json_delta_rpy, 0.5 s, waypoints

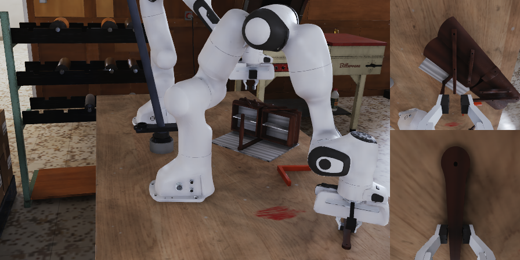R 446 -686 13, 0 0 -100, -84 54 0, 21. L 408 86 240, 1 -2 -100, 99 -16 2, 17. Camera -231 -1581 674, 22 91 -34, 98 -22 3

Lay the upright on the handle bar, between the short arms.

{"right": {"position": {"x": -0.1, "y": 1.2, "z": 14.0}, "rotation": {"roll": 0.1, "pitch": -0.1, "yaw": 0.1}, "grip": 0.00}, "left": {"position": {"x": 0.2, "y": 11.7, "z": 4.7}}}
